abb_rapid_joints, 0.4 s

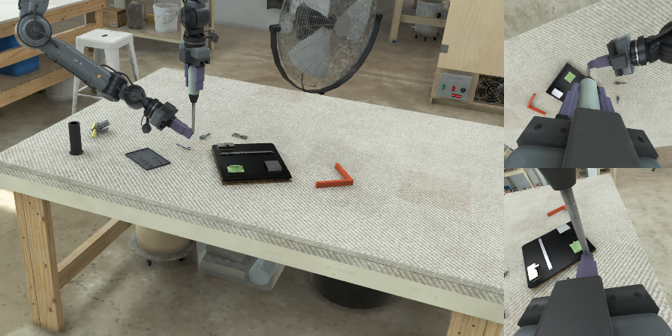R joints 15 24 -77 76 25 -9 37, 450 -13 916, 74 49 -46, 55 -83 1, 0. L joints 85 5 -112 82 -67 -2 77, 461 -2 1083, 0 0 -100, -100 0 0, 35. Torso joints 680. Base. Camera 1841 -1016 1663, -65 61 -45, 66 75 6
T_ROB_R: MoveAbsJ [14.9,24.2,-77.0,75.8,25.5,-9.4,36.8], vmax, fine, tool0;
T_ROB_R: g_MoveTo 0.0;
T_ROB_L: MoveAbsJ [85.1,5.1,-112.4,81.9,-67.0,-2.0,77.3], vmax, fine, tool0;
T_ROB_L: g_MoveTo 34.9;
Set_torso [680.4];
Set_base [0.0,0.0,0.0];

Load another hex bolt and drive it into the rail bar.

T_ROB_R: MoveAbsJ [12.7,22.0,-75.9,75.3,30.0,-11.4,35.7], vmax, fine, tool0;
T_ROB_R: g_MoveTo 0.2;
T_ROB_L: MoveAbsJ [85.1,5.0,-112.4,81.7,-67.2,-1.8,77.2], vmax, fine, tool0;
T_ROB_L: g_MoveTo 0.4;
Set_base [0.0,0.1,0.0];
